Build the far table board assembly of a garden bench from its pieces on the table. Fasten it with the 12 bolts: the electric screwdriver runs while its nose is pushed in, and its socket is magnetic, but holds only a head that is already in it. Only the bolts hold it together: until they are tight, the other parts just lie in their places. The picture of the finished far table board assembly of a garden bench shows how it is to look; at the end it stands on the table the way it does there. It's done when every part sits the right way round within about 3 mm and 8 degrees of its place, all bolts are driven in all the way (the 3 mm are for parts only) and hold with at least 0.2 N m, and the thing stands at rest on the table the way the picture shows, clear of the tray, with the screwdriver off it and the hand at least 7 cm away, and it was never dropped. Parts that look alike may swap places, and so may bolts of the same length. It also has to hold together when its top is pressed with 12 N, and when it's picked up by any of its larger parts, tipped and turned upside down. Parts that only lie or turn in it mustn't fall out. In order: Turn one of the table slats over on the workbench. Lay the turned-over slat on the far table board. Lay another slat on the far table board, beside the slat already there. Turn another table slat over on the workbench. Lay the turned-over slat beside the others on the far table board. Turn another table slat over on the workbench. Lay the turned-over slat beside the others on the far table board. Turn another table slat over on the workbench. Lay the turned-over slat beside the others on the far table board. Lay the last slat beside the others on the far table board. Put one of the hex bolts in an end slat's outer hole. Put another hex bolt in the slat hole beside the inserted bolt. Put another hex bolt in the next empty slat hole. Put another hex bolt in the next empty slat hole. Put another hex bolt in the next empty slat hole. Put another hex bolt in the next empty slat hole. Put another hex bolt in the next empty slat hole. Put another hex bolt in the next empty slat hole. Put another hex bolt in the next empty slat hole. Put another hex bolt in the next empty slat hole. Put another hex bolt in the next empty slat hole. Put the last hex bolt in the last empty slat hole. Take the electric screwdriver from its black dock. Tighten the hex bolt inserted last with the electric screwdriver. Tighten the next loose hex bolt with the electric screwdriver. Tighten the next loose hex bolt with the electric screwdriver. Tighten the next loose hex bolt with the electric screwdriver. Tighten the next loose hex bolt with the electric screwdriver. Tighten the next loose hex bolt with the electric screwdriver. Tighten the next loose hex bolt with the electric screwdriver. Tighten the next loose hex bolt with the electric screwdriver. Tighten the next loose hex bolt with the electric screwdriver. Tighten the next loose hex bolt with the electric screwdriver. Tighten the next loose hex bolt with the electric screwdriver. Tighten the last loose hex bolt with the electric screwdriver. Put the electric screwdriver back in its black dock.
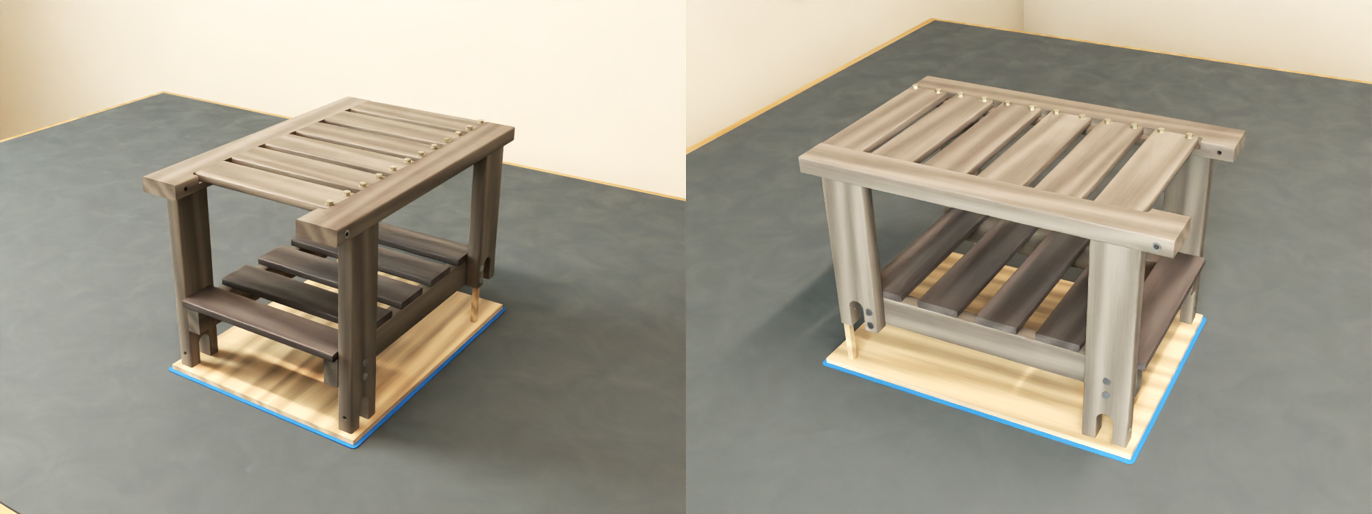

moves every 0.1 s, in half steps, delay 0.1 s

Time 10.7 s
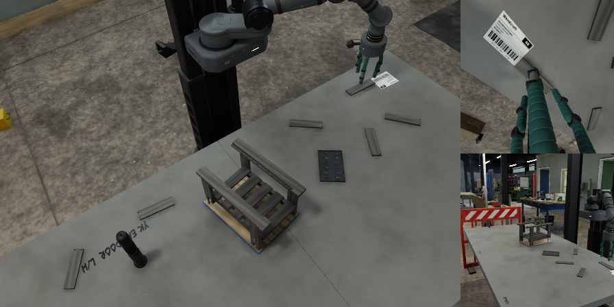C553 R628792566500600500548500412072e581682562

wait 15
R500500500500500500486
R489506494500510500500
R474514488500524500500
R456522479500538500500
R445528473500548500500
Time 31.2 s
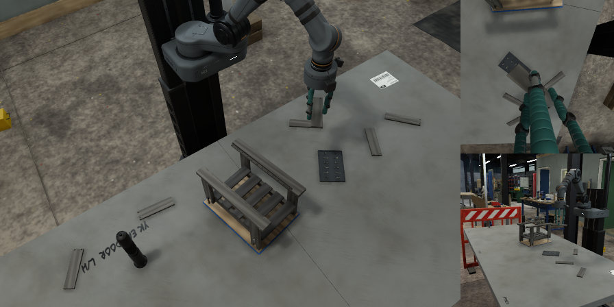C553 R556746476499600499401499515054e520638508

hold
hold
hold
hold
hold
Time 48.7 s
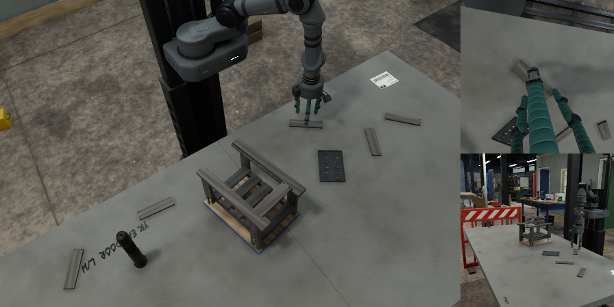C553 R559802518500600500515500599072e547670525

R502536501
R500520500
R501512498
R500508500
hold
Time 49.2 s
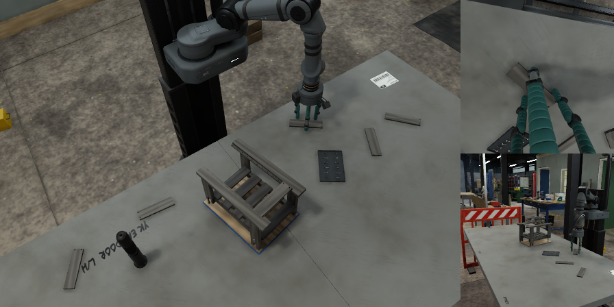C553 R559808518500600500515500599072e547676525

hold
R500500500500500500474
hold
hold
hold
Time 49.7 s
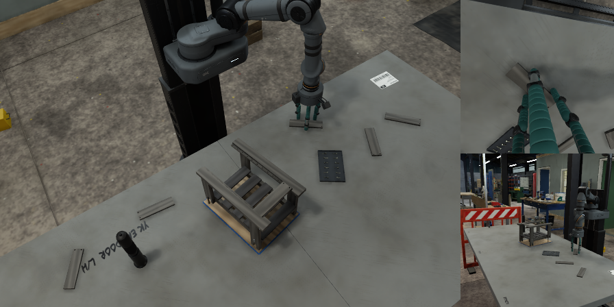C553 R559808518500600500515500599056e548676525

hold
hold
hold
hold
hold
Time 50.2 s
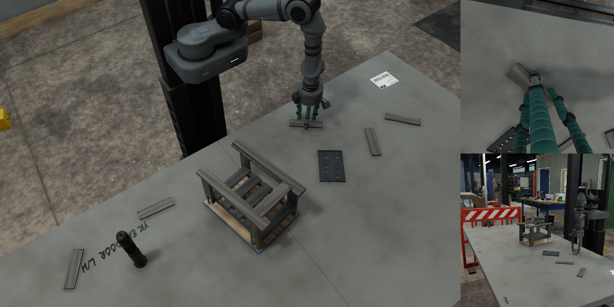C553 R559808518500600500515500599054e547676525

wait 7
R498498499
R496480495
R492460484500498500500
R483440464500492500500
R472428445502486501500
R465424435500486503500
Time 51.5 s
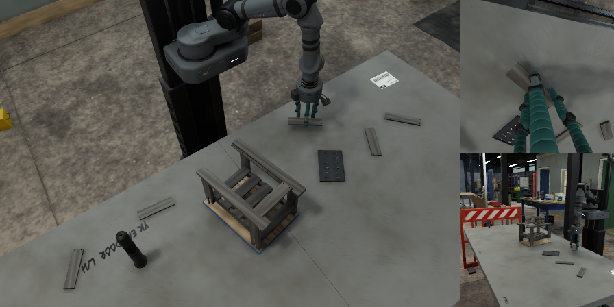C553 R555796511500600500509500600055e541665521

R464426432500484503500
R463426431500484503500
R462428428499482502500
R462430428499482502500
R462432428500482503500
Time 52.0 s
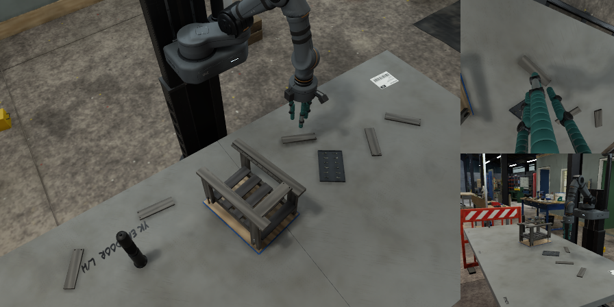C553 R546776493500600499494501600046e527650513

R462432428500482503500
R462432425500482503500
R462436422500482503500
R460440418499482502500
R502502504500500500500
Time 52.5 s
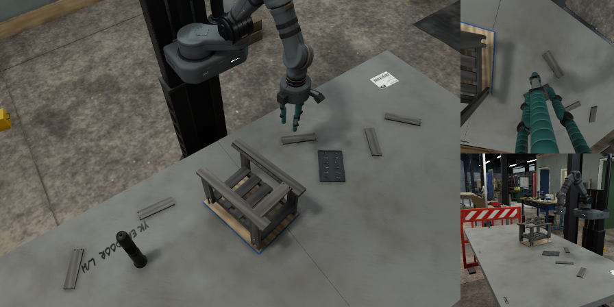C553 R535758473499600498477501597046e513641506

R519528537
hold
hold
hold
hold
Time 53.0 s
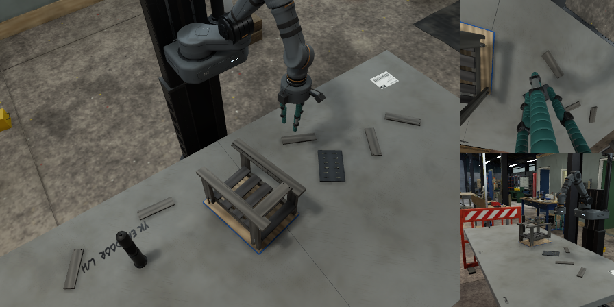C553 R537761477499600499480501598046e516642508

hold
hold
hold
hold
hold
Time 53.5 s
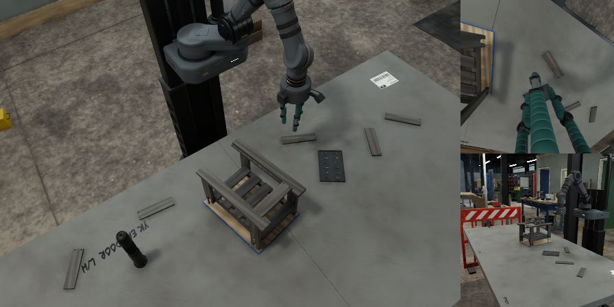C553 R537761477499600499480501598046e516642508

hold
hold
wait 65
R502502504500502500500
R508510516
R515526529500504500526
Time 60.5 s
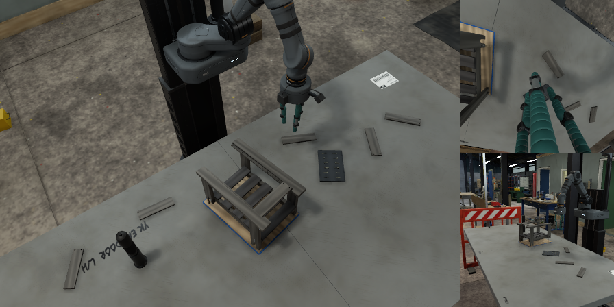C553 R538762478499600499481501598046e517642508

R523552543501506498500
R526574551501508498500
R527584554501508498500
R527586554500508500500
R525586550498508499500
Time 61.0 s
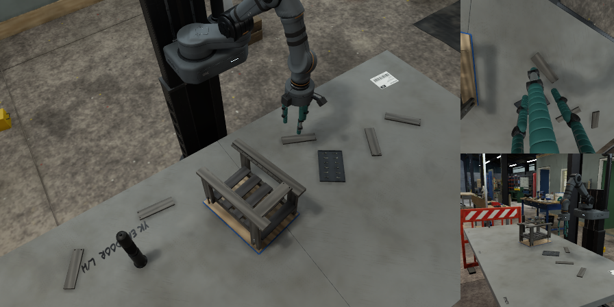C553 R544779490499600500487500599072e529654508

R523580543500506497500
R515562529500504497500
R508542516
R504520508
hold
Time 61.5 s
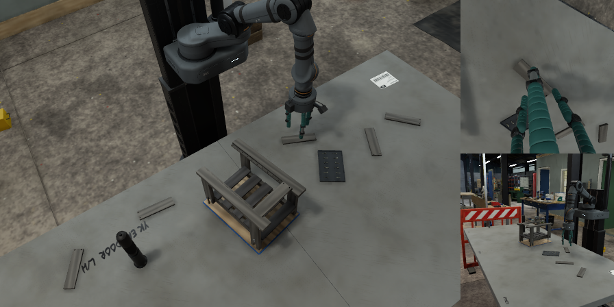C553 R548796498500600500491500600072e537665509

hold
hold
hold
hold
hold
hold
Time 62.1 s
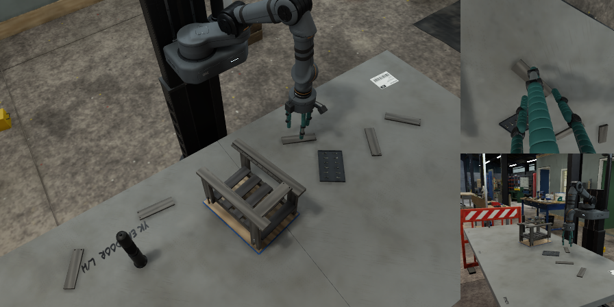C553 R548796499500600500491500600072e537665509

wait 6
R500504500
R500516497
R500530497500498500500
R500540497
R501540498500498500500
R500532500500498500500e502530497
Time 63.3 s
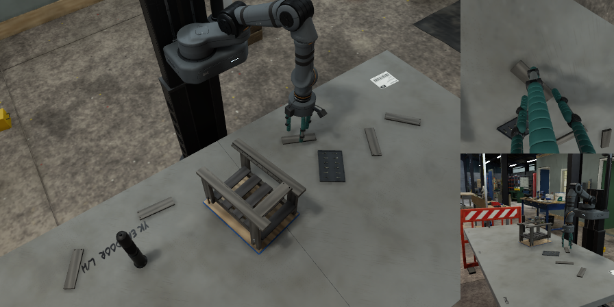C553 R548803498500600500490500600072e540672506

R502522501
R500514503e495516506
R502508501
hold
hold
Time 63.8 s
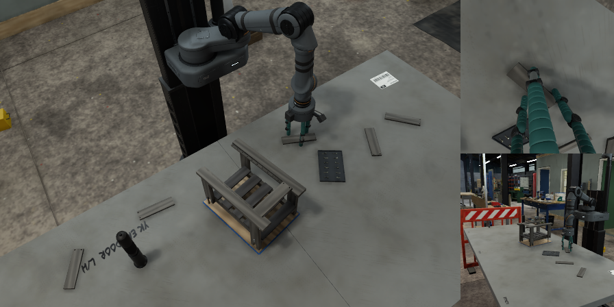C553 R549808498500600500489500599072e539676507

R498502499
R498502499500500500474
hold
R500500500
hold
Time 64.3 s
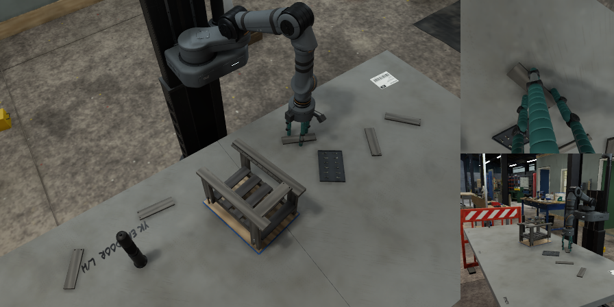C553 R548808498500600500489500599058e539676507

hold
hold
hold
hold
hold
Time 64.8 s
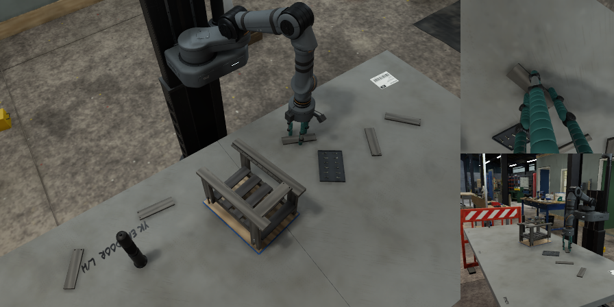C553 R548808498500600500489500599054e539676507

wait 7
R498492499
R496476495
R491454485500496500500
R484434472500494500500
R478420460502492501500
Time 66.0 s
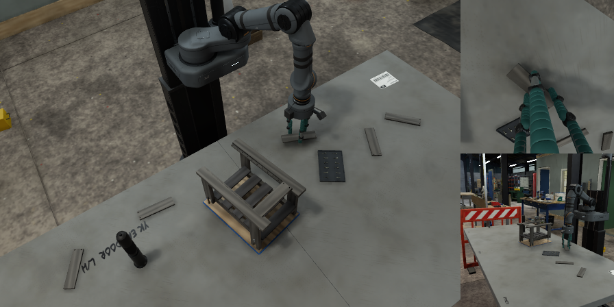C553 R547799495500600499487501599054e535668507

R474416452502490501500
R475416448500490503500
R473416446500490503500
R472418445500488503500
R472418445500488500500
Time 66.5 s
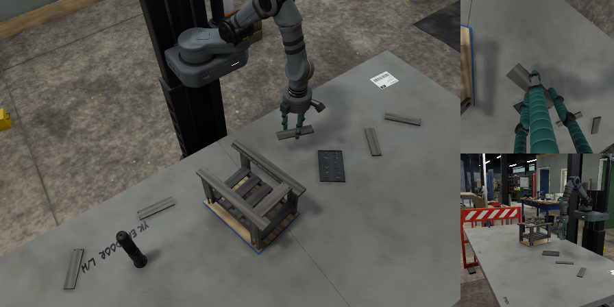C553 R540776481500600499477500597054e521652506

R471420442500488500500
R468424437500486503500
R466430433500486503500
R463436426499486502500
R462444422499484502500
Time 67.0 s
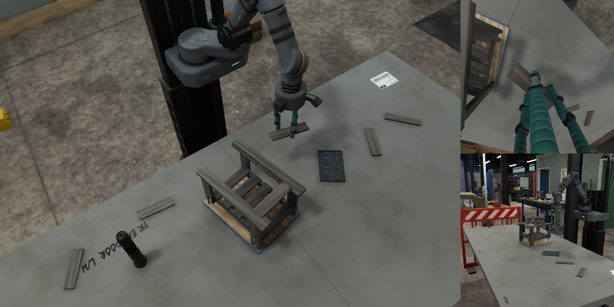C553 R531756464499600499465501594054e508643504

R458456417500482503500
R456470410500482503500
R454482406500482500500
R451490406500482500500
R453496408499482502500
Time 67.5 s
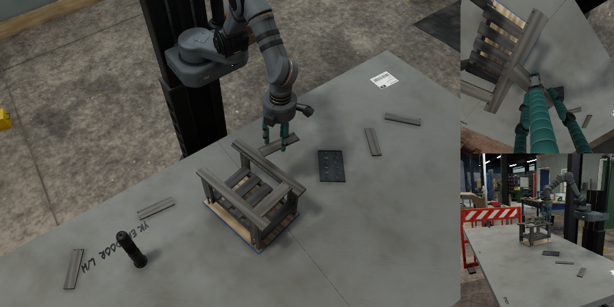C553 R519748441498600499450500587054e500645489

R453500408499480502500
R453500408497480500500
R451500409497482500500
R452502412497482500500
R460510424497484500500
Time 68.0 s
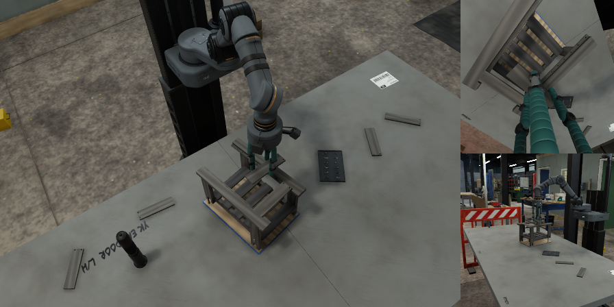C553 R506748417497600498435499576054e493653471

R473520446497490500500
R486522472497494500500
R495512491
hold
hold
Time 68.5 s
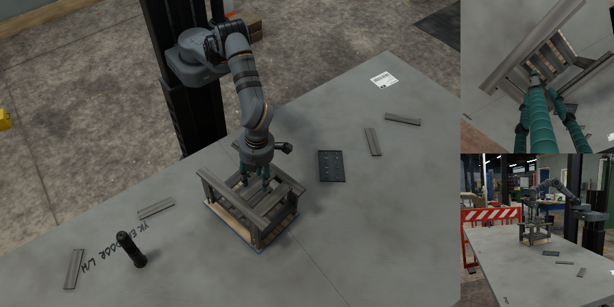C553 R502752409497600497431500572054e491657465

R502500501
hold
hold
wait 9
R500508500
R500522500
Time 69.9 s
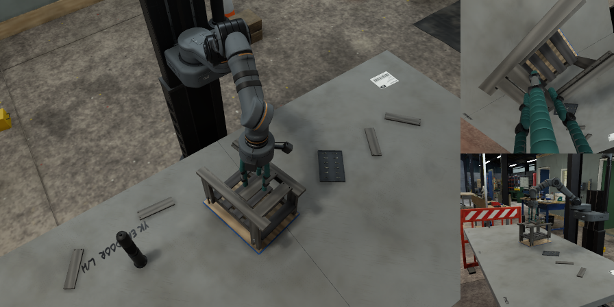C553 R502752409497600497431500572054e491658465

R500526500
R501518498
R503508500
R505502504
R505502504501500498500
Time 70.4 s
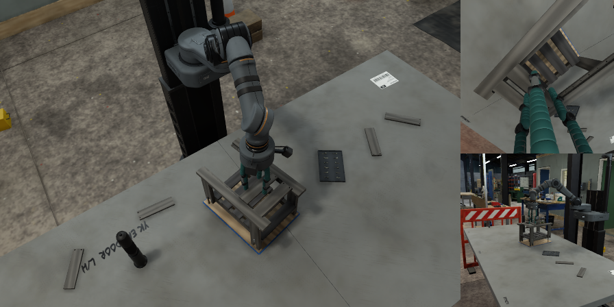C553 R502756409497600497431500572054e492659464

R502504501504500495500
R500506500506500495500
R500504500504500495500
R502504501502500497500
R499504502
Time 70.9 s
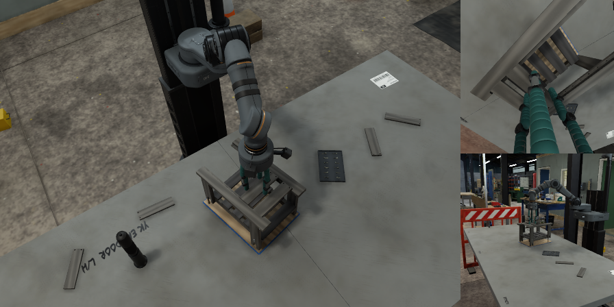C553 R502757409500600500431500573054e490660462

R500504500
R500504500
hold
hold
hold
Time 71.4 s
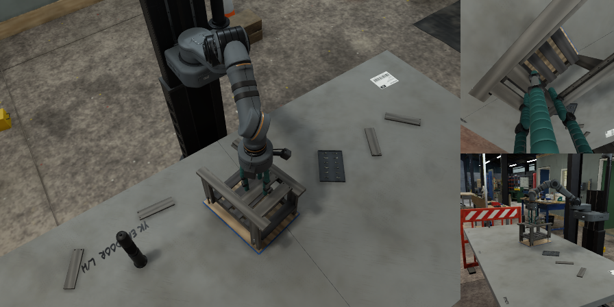C553 R502758409500600500431500573054e490661461

hold
hold
R500500500500500500514
R500500500500500500507
hold
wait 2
